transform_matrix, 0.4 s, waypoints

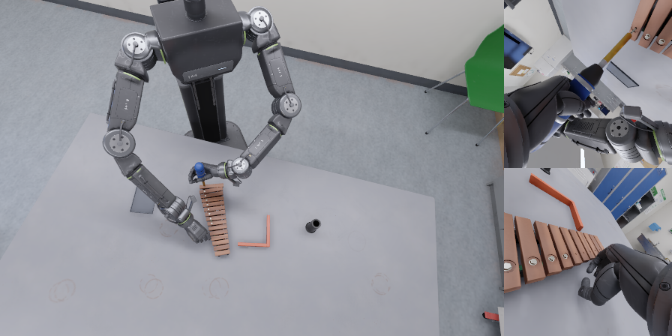R 624 -219 12, 12 7 -99, 89 44 14, 3, tips 14 28 90, 15 51 91, 5 37 62, -8 34 55, -17 33 50. L 452 -191 173, 30 -95 -11, 93 27 26, 0, tips 20 -49 102, 17 -57 103, 3 -38 105, -10 -42 100, -24 -44 90. Base. Camera 848 -154 1137, -35 19 -92, 37 93 5
right matrix: -0.447 0.886 0.121 0.624 0.895 0.442 0.068 -0.219 0.007 0.138 -0.990 0.012; gripper: 0.003; thumb: 0.014 0.028 0.090; index: 0.015 0.051 0.091; middle: 0.005 0.037 0.062; ring: -0.008 0.034 0.055; little: -0.017 0.033 0.050
left matrix: 0.212 0.929 0.304 0.452 0.184 0.268 -0.946 -0.191 -0.960 0.257 -0.114 0.173; gripper: 0.000; thumb: 0.020 -0.049 0.102; index: 0.017 -0.057 0.103; middle: 0.003 -0.038 0.105; ring: -0.010 -0.042 0.100; little: -0.024 -0.044 0.090
base: 0.000 0.000 0.000

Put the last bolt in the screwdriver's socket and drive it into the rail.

right matrix: -0.447 0.886 0.120 0.624 0.895 0.442 0.068 -0.219 0.007 0.138 -0.990 0.012; gripper: 0.004; index: 0.014 0.051 0.091
left matrix: 0.211 0.929 0.304 0.451 0.188 0.266 -0.945 -0.191 -0.959 0.257 -0.118 0.171; thumb: 0.019 -0.064 0.093; index: 0.017 -0.050 0.102; middle: 0.004 -0.032 0.103; little: -0.023 -0.044 0.090
